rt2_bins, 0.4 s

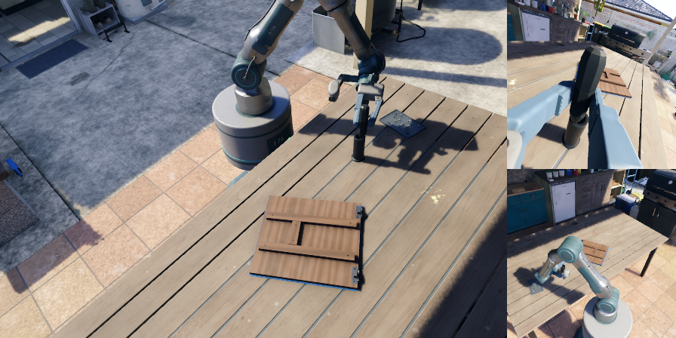R 518 37 926, 41 -86 -31, -90 -43 2, 29. Base. Camera 1053 -800 1770, -57 40 -72, 69 71 -15

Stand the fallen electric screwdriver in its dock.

0 126 126 128 130 128 128 203 128 128 128
